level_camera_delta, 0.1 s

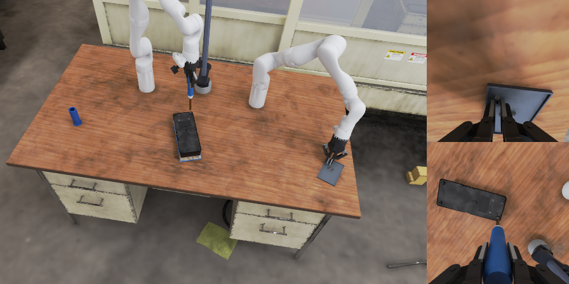R -51 1096 1227, -1 100 0, -46 0 89, 30. L 673 1360 976, -14 93 -33, 92 0 -40, 7. Camera 2151, 4 79 62, 100 -5 0

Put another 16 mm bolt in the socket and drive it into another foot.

R500499500500500500470 L500501500500500500497
